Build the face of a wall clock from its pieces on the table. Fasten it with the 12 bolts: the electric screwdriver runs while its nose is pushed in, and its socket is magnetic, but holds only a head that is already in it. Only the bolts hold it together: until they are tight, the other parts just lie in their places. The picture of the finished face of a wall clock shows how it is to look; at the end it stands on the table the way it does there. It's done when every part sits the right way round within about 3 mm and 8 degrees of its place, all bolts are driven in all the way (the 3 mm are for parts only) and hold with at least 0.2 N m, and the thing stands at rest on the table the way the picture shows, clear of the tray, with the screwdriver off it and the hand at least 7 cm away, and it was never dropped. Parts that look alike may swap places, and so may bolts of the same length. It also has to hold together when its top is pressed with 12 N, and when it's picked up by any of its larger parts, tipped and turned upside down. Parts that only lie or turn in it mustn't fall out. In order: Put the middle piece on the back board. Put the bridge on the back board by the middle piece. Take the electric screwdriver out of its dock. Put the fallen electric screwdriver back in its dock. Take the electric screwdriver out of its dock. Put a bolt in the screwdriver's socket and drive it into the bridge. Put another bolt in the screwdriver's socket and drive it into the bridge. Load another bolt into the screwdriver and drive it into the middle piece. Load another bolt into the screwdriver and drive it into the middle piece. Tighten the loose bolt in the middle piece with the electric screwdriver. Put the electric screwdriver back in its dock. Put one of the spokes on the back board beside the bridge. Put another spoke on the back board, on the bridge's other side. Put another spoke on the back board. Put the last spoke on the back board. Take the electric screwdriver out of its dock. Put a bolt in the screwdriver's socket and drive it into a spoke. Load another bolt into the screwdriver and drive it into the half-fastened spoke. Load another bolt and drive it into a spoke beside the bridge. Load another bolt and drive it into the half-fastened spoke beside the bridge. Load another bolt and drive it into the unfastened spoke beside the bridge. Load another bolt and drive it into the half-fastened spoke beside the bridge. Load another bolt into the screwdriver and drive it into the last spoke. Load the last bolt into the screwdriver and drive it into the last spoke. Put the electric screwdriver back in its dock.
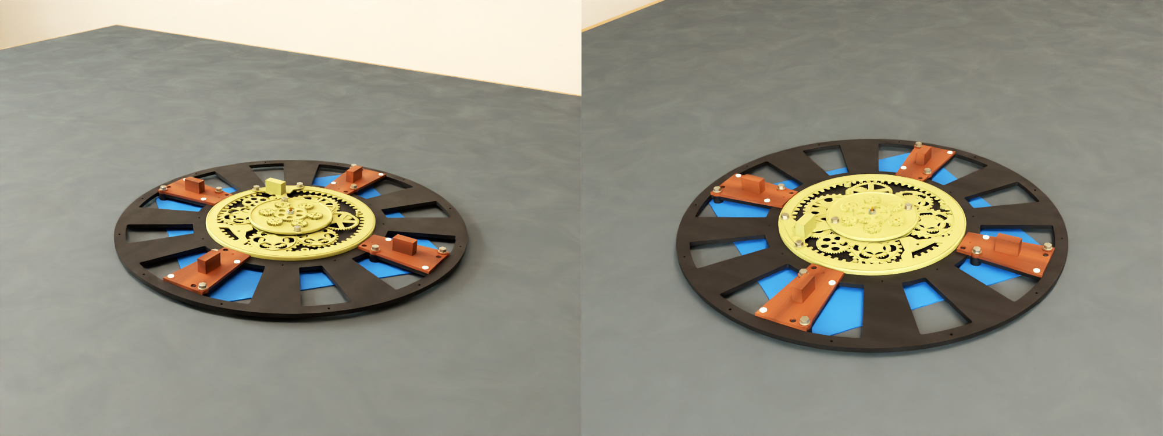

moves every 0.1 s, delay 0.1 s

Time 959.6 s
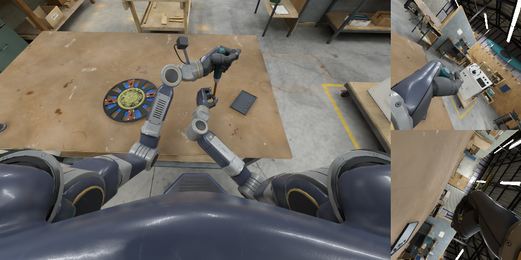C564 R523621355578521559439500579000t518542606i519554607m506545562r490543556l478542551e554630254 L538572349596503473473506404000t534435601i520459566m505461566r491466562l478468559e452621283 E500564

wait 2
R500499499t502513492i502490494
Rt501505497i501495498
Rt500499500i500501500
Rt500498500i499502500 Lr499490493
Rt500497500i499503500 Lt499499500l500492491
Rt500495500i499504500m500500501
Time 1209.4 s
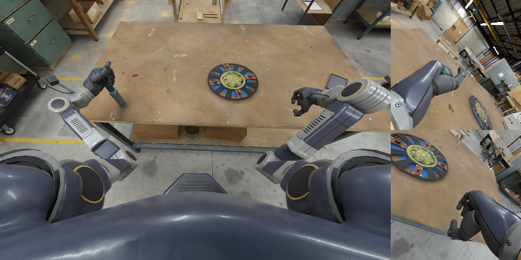C564 R605615333500600500517500599017t517525606i517570608m506543574r490540566l479539560e571623273 L417599367594505535535503406000t556427600i522448590m505453588r489462576l476466565e432623275 E500564

Lt496478483i501487504r498475511l493475516
Lt486481490i501493502m500490503r499487504l497485507
Lt490490497m500493501r500493502l499493502
Lt492494499r500496501
L500503500t490494500
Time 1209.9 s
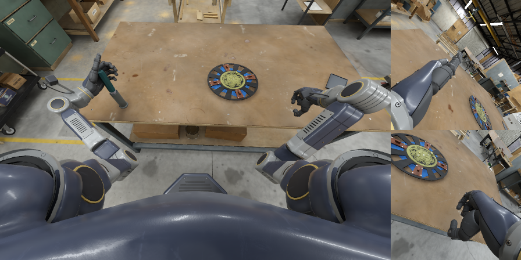C564 R604615333500600500517500599017t517525606i517570608m506543574r490540566l479539560e571623273 L416598367594505535534504406000t568406579i523420605m505418611r487423606l468433591e432623275 E500564

L499503500t490495500
L496504501t493497500
L492505502t491496500
L489504506t494498500
L486503510
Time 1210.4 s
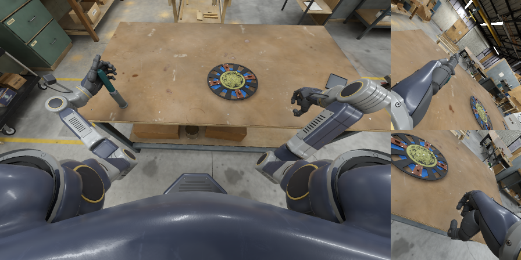C564 R604615333500600500517500599017t517525606i517570608m506543574r490540566l479539560e571623273 L414598368594506535534504406000t561402579i523420605m505416611r487422606l468431591e430622277 E500564

L483503511
L479500510t499500500
L473497507t506503501
L468497505t508504501
L466497504
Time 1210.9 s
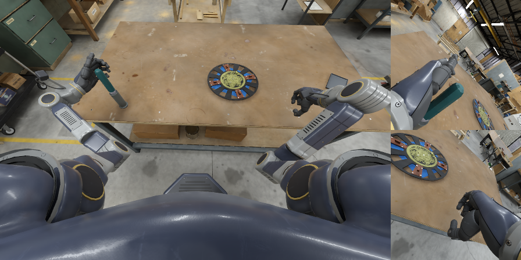C564 R604615333500600500517500599017t517525606i517570608m506543574r490540566l479539560e571623272 L404599373594504534534502406000t558401579i523420605m505416611r487422606l468431591e423617283 E500564

L466497505
L468497505
L472498504
L480498502
L488498500
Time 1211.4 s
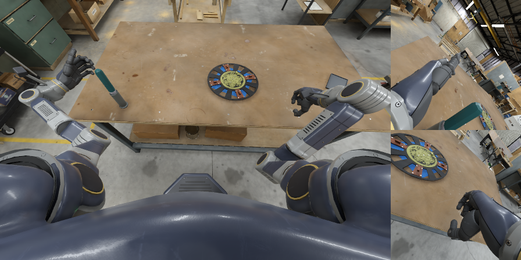C564 R605615333500600500517500599017t517525606i517570608m506543574r490540566l479539560e571623272 L386598376594504534534503406000t564404580i523420605m505416611r487422606l468431591e409605288 E500564

L495499499
hold
hold
hold
hold
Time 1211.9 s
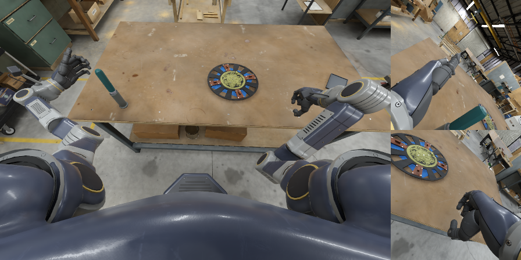C564 R605615333500600500517500599017t517525606i517570608m506543574r490540566l479539560e571623273 L383598376594504535534502406000t564404580i523420605m505416611r487422606l468431591e406602289 E500564

hold
L500499499
hold
hold
hold
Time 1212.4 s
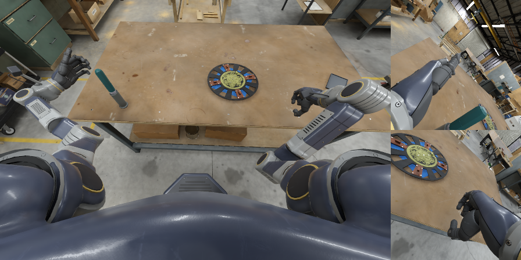C564 R605615333500600500517500599017t517525606i517570608m506543574r490540566l479539560e571623273 L383598376594504535535502406000t564404580i523420605m505416611r487422606l468431591e406602289 E500564

done
